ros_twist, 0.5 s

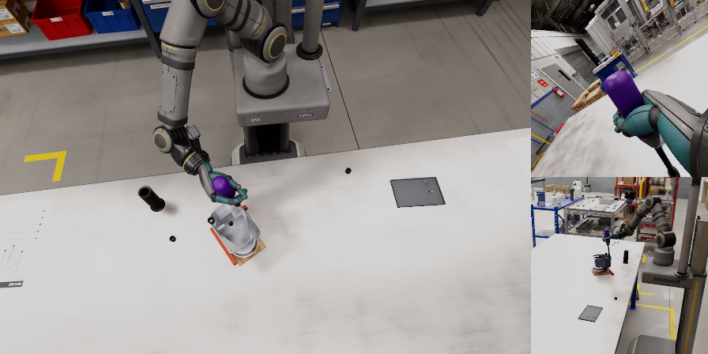R 472 -82 269, 17 97 -18, 96 -20 -18, 0, tips 16 48 98, 17 54 103, 5 38 101. Base. Camera 754 -33 870, -46 0 -89, 9 100 -4

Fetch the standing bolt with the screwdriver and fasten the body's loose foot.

twist: {linear: {x: 0.008, y: 0.026, z: -0.009}, angular: {x: -0.19, y: 0.07, z: 0.03}}
gripper: {position: 0.000}
thumb: {thumb_x: 0.000, thumb_y: 0.000, thumb_z: 0.000}
index: {index_x: 0.000, index_y: 0.000, index_z: 0.000}
middle: {middle_x: 0.000, middle_y: 0.000, middle_z: 0.000}
cmd_vel: {linear: {x: 0.000, y: 0.000}, angular: {z: 0.000}}
